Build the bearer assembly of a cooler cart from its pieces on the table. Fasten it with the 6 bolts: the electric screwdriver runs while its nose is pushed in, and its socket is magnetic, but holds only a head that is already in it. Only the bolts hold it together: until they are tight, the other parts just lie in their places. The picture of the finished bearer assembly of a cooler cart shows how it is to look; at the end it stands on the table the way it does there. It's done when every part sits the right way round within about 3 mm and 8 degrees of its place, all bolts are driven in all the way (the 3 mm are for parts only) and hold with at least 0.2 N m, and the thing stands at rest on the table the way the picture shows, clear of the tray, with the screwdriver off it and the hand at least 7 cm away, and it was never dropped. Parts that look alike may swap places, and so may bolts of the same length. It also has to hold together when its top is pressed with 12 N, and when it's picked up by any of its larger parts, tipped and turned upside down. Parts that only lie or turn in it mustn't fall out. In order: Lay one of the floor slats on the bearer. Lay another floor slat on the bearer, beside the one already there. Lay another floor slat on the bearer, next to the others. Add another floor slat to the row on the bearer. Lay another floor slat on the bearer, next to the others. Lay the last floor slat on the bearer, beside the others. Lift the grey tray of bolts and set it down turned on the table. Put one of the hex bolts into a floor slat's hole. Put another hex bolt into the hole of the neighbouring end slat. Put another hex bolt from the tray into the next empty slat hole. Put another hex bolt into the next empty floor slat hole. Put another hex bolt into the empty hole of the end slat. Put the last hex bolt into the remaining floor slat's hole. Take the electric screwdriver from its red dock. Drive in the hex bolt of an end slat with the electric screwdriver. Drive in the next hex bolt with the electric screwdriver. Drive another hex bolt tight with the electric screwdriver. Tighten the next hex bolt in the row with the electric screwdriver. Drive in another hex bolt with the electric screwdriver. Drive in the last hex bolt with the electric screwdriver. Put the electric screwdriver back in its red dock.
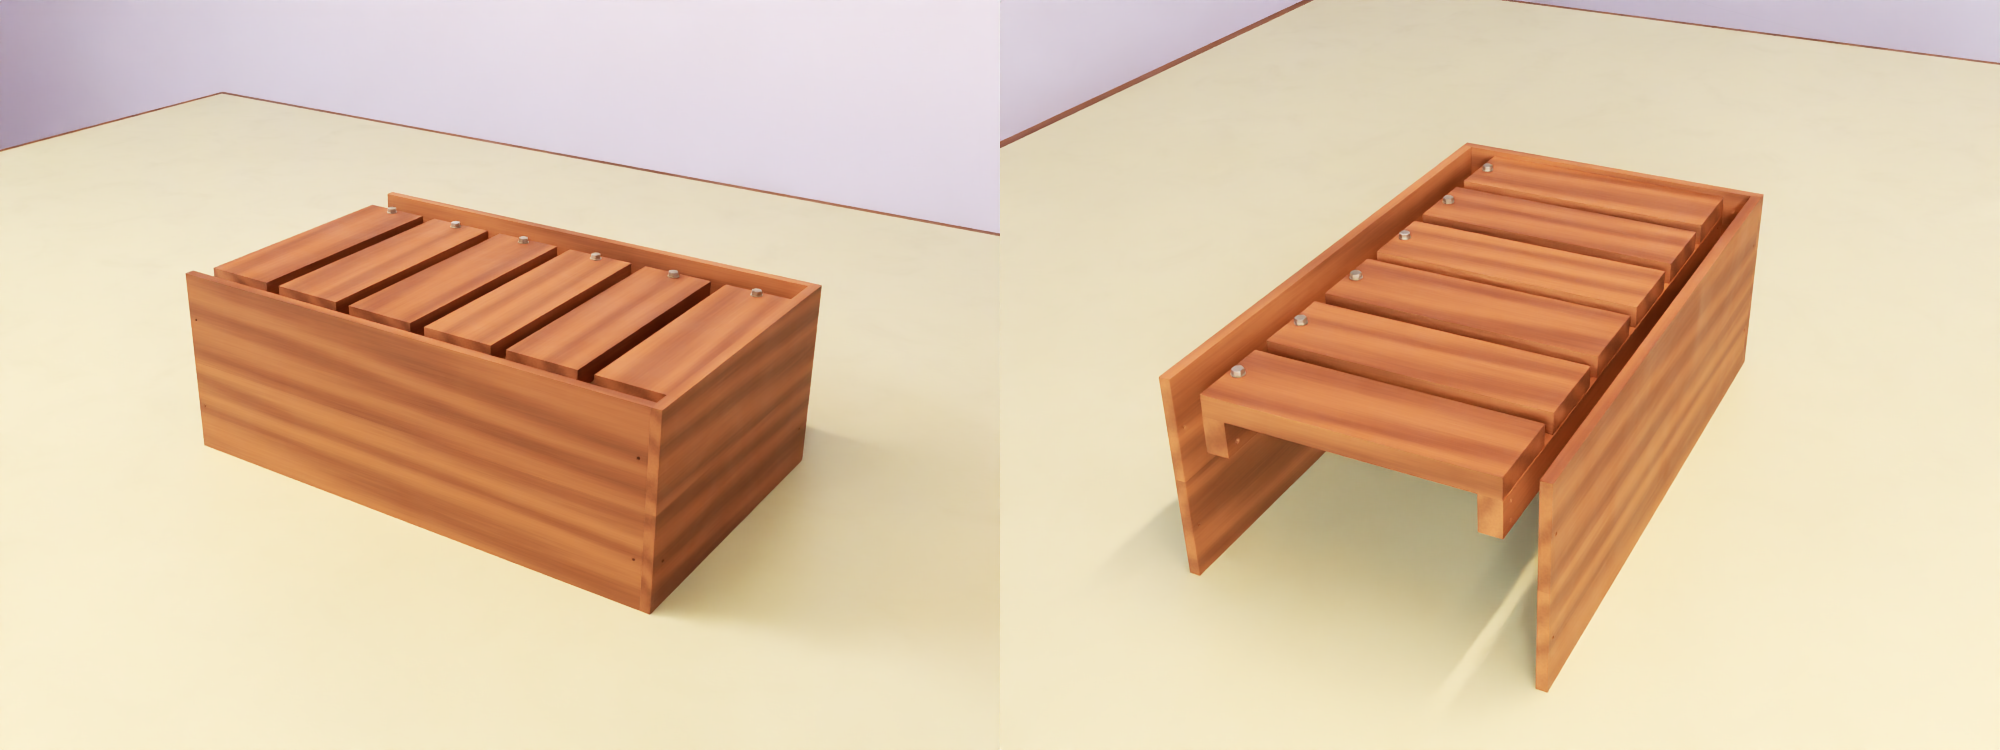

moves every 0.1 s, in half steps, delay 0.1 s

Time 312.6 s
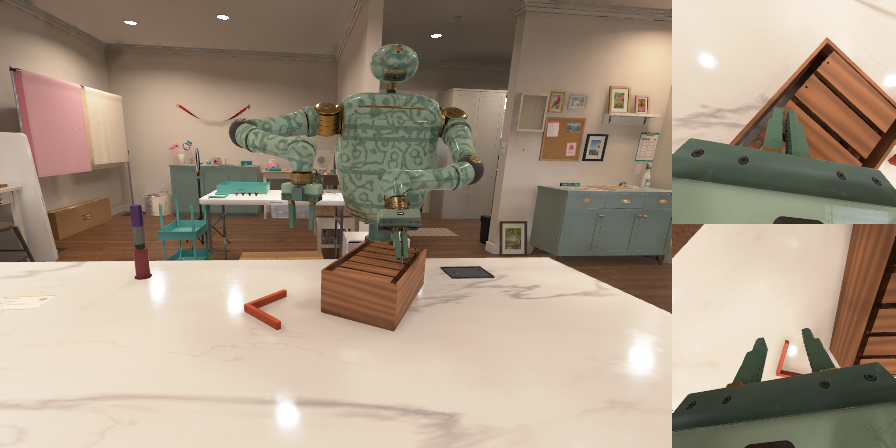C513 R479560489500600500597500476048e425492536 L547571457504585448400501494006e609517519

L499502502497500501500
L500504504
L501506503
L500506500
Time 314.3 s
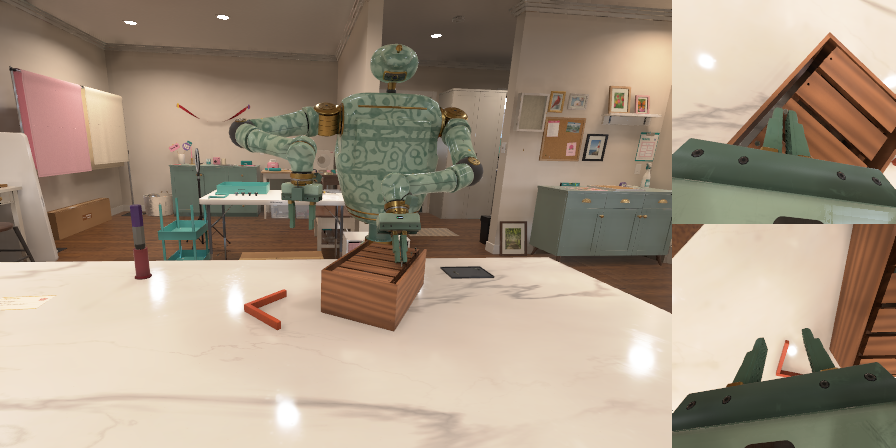C513 R479560489500600500597500476048e425492536 L547574458504585447400500494006e608518519

hold
hold
hold
hold
L502496501
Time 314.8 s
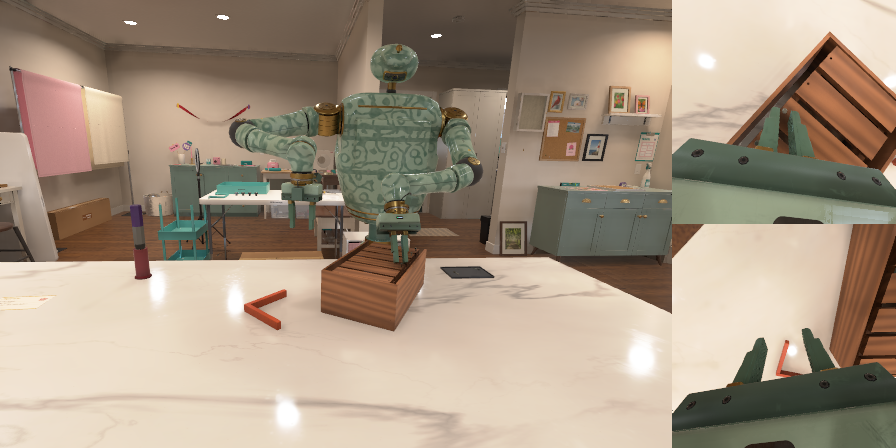C513 R479560489500600500597500476048e425492536 L547574458504585447400500494013e608518520

L502492501
L502480501
L501468503
L500466504e507484492
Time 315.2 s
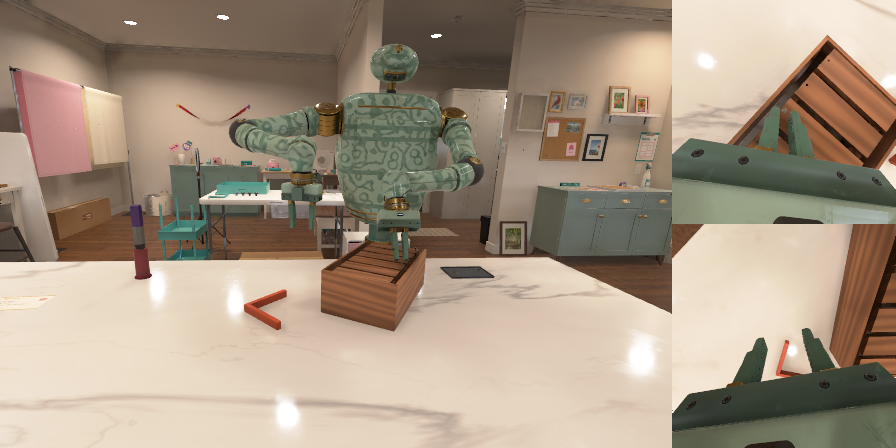C513 R479560489500600500597500476048e425492536 L547569458503585447400500494013e610517519

L499470504
L499478504
hold
hold
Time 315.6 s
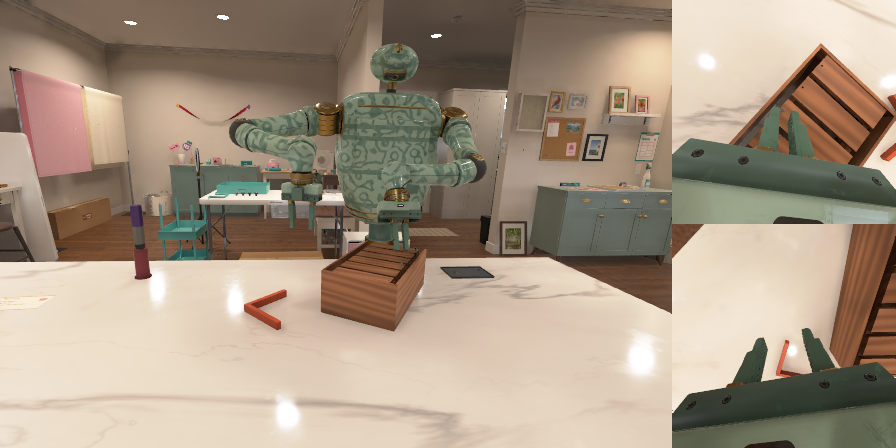C513 R479560489500600500597500476048e425492536 L547566459504585447400500494013e610515518

hold
hold
hold
hold
